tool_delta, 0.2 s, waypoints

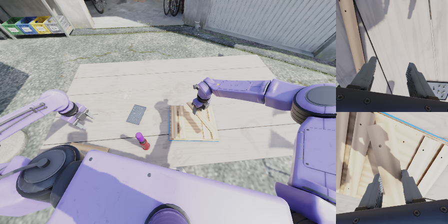R 188 611 365, 0 100 -3, 86 2 51, 37. L -448 568 266, -1 100 0, 38 0 92, 58. Base. Camera 1467, 0 86 51, 100 0 0

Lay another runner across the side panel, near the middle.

R498504508499502525490 L500500500 B500500500
